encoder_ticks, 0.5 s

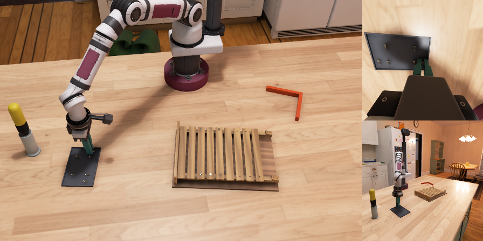R joints 46 58 72 -21 63 40, 327 -357 21, -9 2 -100, -98 18 9, 6. Camera 1131 -171 995, -67 9 -74, 13 99 0
2571,2711,2872,1812,2764,2499,6

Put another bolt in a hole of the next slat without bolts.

2577,2697,2860,1823,2783,2604,4
